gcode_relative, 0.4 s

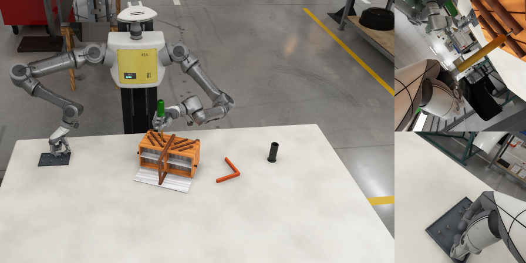R 508 -403 25, 17 14 -97, 30 -95 -9, 1, tips 18 38 123, 19 64 124, 7 47 80, -11 43 71. L 676 67 281, 90 -44 -6, 44 89 6, 0, tips 22 -64 115, 21 -41 73, 6 -39 73, -10 -36 67. Base. Camera 2077 -5 1333, -78 15 -60, 15 99 5

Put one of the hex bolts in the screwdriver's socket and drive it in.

T1 G91 G1 X0.0 Y0.0 Z0.0 A0.0 B0.0 C0.0 S1.3
T2 G91 G1 X0.4 Y-0.5 Z2.8
